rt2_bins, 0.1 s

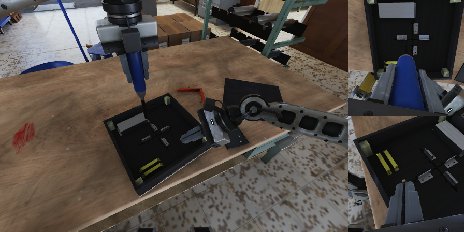R 371 -42 876, -1 76 -65, 96 18 19, 2. L 442 87 1061, 0 0 -100, 34 -94 0, 31. Base. Head -1 48. Camera 119 -1 1267, 67 -1 -75, -1 -100 0

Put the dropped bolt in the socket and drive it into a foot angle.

0 135 124 129 150 137 124 255 126 114 129 128 128 128 254 128 128 128 128 128
